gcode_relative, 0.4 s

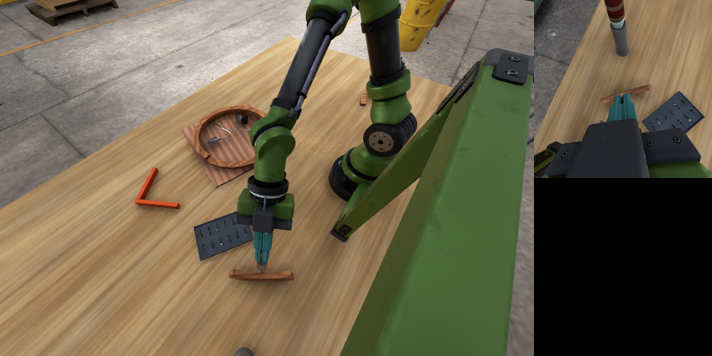R 83 381 141, -29 50 -81, 87 50 0, 4. Camera 23 444 534, 34 -44 -83, -79 -61 0

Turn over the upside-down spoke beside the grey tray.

G91 G1 X26.4 Y-44.4 Z-40.1 A-7.0 B-4.1 C0.6 S5.9
